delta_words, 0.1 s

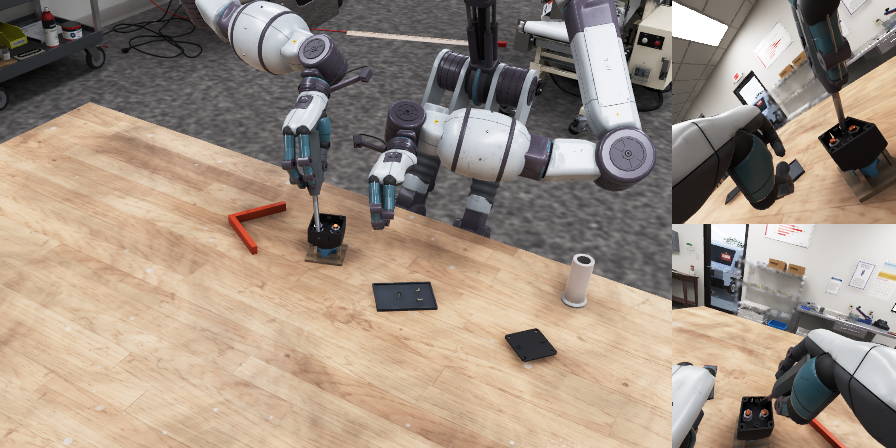R -26 771 1305, 13 91 -39, -54 -27 -80, 24, tips 17 33 153, 34 78 154, 8 77 154. L 109 856 1251, -6 83 -56, 18 56 81, 2, tips 24 -42 133, 27 -74 136, 9 -54 92. Base. Camera 1699, 1 56 83, 100 -3 0

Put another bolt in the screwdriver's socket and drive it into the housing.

R left 1 up 14 away 7 tipaway 0 close 15t505533489i497485495m500486494 L down 1 open 1t500500500m500500500 B500500500
